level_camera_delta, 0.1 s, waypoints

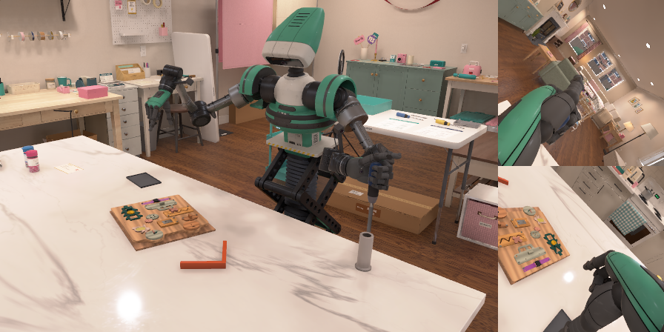R -342 438 1690, 0 100 0, -52 0 -85, 71, tips 15 -12 123, 16 104 124, 6 44 74, -10 41 65, -21 39 60. L 346 397 1060, -4 -6 -100, -100 1 4, 0, tips 55 -100 78, 22 -42 76, 5 -41 77, -11 -34 71, -28 -44 75. Base. Camera 713, 1 34 94, 100 -2 0

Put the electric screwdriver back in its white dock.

R500500500499500500501t501501501i499501500m499501499r500500500l500499499 L500505501502500500500t499500500i500499496m500500495r500499496l500500499 B500500500
